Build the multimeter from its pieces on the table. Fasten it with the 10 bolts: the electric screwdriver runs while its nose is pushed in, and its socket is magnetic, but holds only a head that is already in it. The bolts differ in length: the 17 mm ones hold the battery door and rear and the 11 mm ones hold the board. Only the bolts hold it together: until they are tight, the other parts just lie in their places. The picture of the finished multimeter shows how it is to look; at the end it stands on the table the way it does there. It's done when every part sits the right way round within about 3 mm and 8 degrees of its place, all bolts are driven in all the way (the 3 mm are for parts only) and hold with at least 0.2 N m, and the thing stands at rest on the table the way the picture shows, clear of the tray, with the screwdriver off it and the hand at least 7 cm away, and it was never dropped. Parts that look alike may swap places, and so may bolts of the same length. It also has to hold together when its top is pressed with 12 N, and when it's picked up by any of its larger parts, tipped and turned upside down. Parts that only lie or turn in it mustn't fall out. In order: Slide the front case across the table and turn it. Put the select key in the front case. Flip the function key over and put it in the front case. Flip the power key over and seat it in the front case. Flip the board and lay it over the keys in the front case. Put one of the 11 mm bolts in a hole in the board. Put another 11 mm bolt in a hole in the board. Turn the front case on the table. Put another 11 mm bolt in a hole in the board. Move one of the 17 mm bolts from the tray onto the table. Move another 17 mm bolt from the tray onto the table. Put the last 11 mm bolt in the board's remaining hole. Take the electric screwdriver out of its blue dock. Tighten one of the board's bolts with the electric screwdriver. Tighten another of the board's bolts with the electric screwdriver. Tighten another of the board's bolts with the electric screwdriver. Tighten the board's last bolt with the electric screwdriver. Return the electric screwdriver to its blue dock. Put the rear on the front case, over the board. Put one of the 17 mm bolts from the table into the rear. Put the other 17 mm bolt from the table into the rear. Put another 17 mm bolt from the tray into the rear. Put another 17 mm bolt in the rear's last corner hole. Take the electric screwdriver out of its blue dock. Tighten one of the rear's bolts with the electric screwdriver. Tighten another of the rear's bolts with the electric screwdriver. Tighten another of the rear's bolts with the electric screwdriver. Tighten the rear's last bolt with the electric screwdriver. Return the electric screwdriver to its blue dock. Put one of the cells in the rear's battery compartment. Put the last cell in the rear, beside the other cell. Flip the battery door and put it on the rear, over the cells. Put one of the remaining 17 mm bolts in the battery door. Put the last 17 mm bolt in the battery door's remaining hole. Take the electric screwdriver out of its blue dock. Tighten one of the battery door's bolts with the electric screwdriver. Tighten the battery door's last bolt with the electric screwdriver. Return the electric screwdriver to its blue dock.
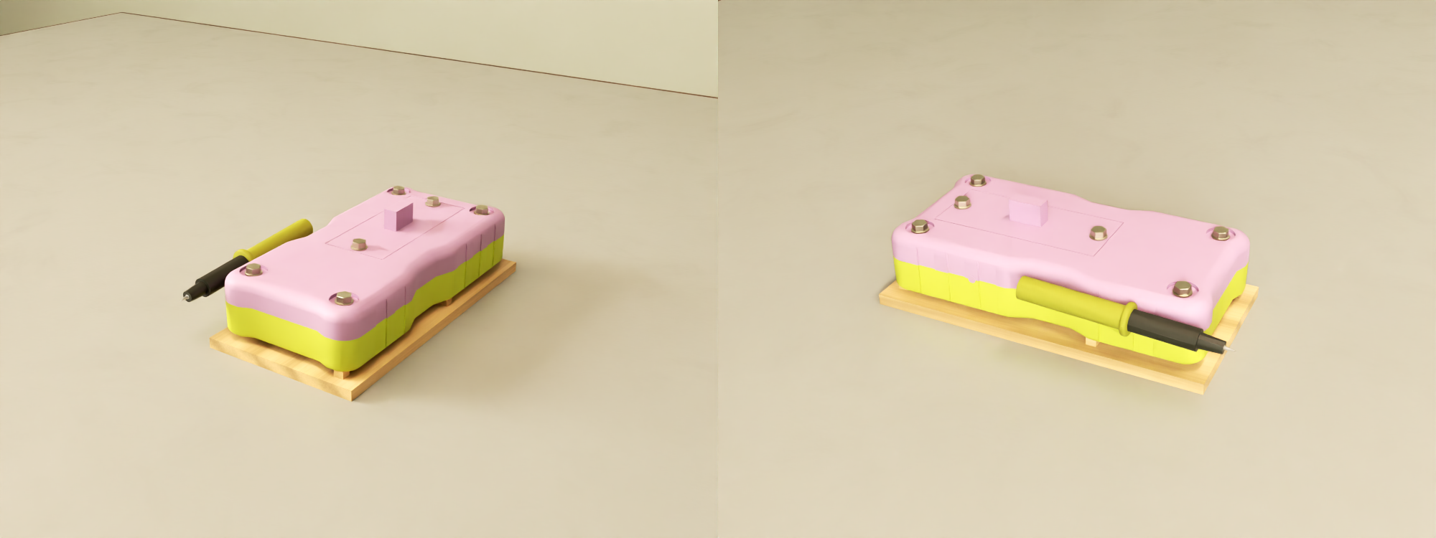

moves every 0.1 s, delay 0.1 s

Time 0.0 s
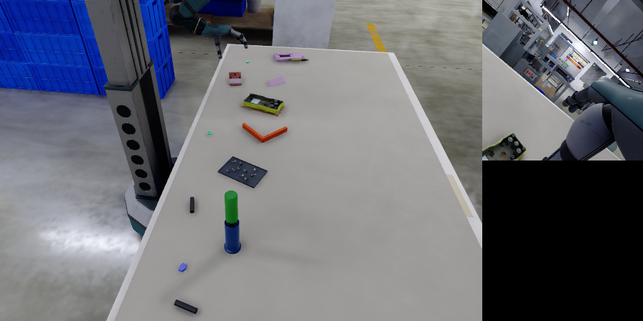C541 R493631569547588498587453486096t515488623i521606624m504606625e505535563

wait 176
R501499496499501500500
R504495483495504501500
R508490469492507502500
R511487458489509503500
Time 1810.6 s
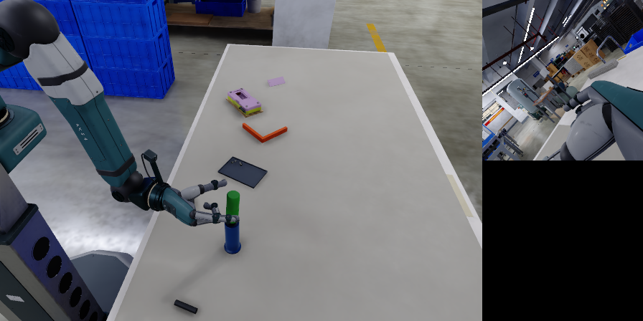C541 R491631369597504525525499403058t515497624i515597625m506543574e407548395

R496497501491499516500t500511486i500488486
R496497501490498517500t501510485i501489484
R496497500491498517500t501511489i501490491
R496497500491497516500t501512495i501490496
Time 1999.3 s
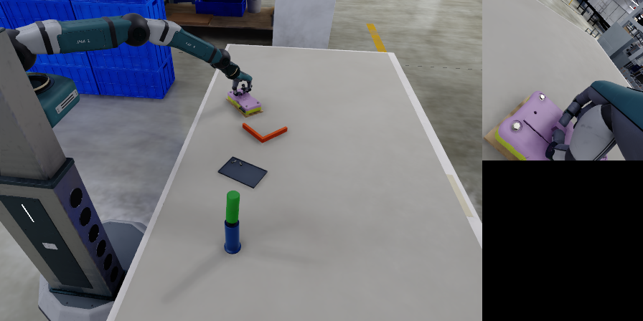C541 R503687577499600502585499552003t519532606i519555608m507544564e416592515

Rt499502500m500500506
Rm499500505
R500493499m499500504
R501485498
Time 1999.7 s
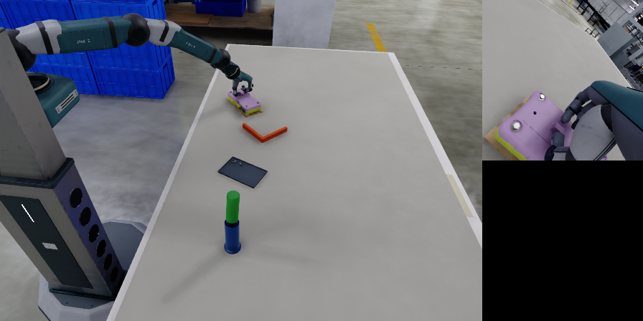C541 R503687577499600502585500552009t518529607i518563608m507544571e416592515

R505478492499500500500
R510476484498501500500
R512478481498501499500
R510483484
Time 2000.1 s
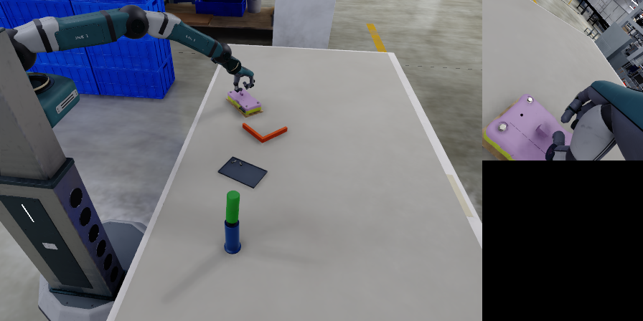C541 R505679574500600501585500552008t518531607i518563608m506544574e417585514

R506490490
hold
hold
hold
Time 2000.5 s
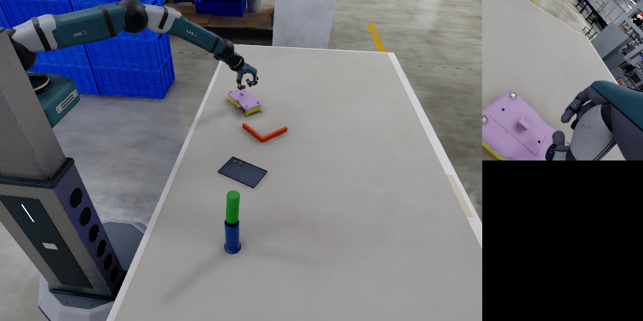C541 R508674569500600500586500551008t518531607i518563608m506544574e417580512

hold
hold
hold
hold
R500499500
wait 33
R500500497
R498500485500502500500
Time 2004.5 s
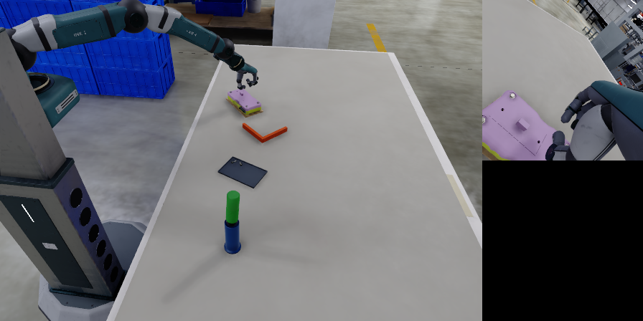C541 R508674569500600500586500551008t518531607i518563608m506544574e417580512

R495500470501504500500
R493500458501506501500
R493500451501507501500
R493500448501508501500t500502499i500497499
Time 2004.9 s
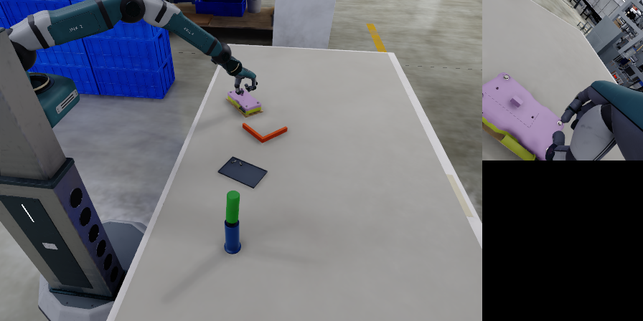C541 R506674559501600500588499547008t518531607i518563608m506544574e418571508

R493500447501508501500t500504498i500495498m500500497
R493500447500508501500t501505498i501495498
R493500448500509501500t500499501i500501501m500500501
R493500448501509501500
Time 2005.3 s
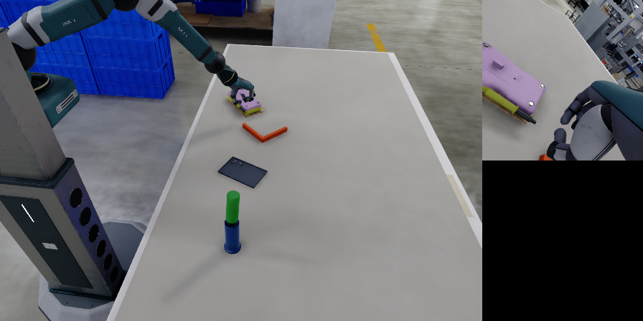C541 R503674537500600502593499536002t518534605i518559606m506543571e419560499

R493500447501509500500
R493500447501509500500m500500501
R492500447501510501500
R492500447501510501500
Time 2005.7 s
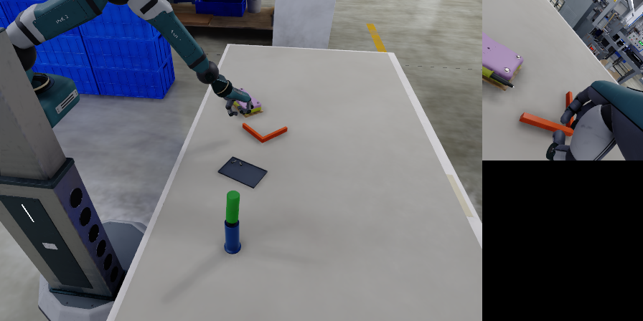C541 R499674516500600503597499523006t518532607i518562608m506543574e419553490

R492500446500510501500
R493500447500510500500
R493500447501511500500
R492500447501511500500
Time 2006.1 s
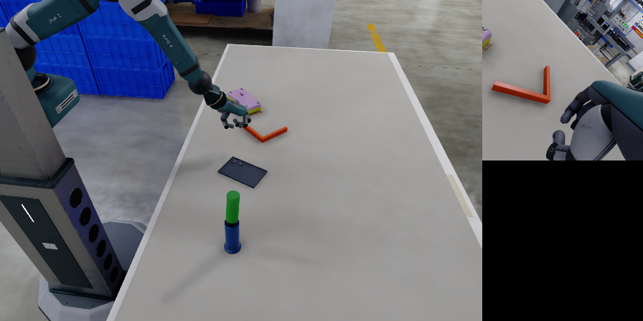C541 R496674495500600504600499509006t518532607i518562608m506543574e419549479

R492500446500511501500
R492499446500511501500
R492499447501511500500
R492500447501511500500
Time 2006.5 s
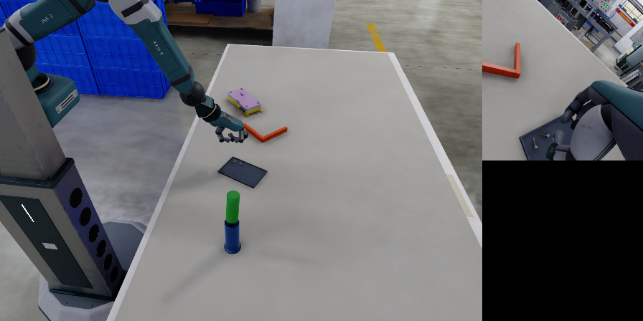C541 R492674471501600506600500491006t518532607i518562608m506543574e418546469

R492501446501511500500t500501500i500499500
R492500446501511500500
R492500447501512500500
R492500446501512500500
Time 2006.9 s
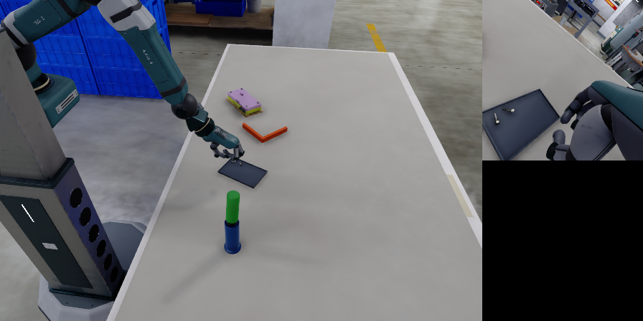C541 R488674450502600507597500474005t518532607i518562608m506543574e417545458

R492500446500511500500
R492499445500511500500
R492499446500511499500
R492500450500511499500
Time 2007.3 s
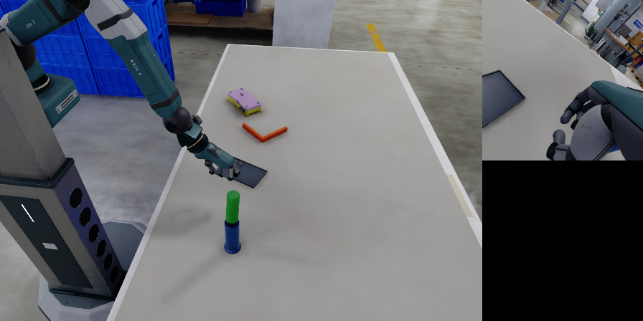C541 R486674431503600508592500461005t518533607i518561608m506543574e414545447

R492500456501509500500
R494500472500506500500
hold
hold
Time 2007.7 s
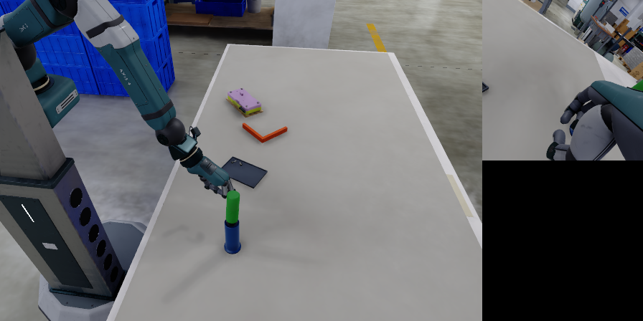C541 R483674414505600508586500449005t518533607i518561608m506543574e412546439

R500500499
hold
B502500500
B509500500
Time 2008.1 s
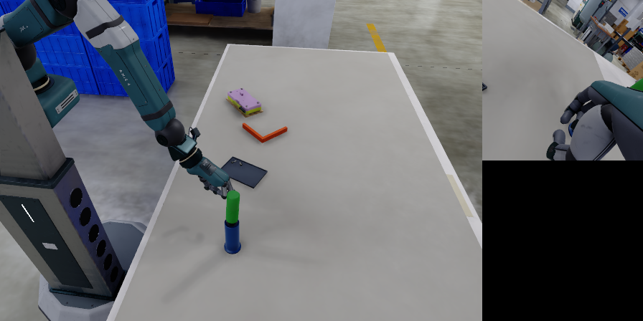C541 R483674414505600508586500449005t518533607i518561608m506543574e412546439

B522500500
B536500500
B548500500
B557500500
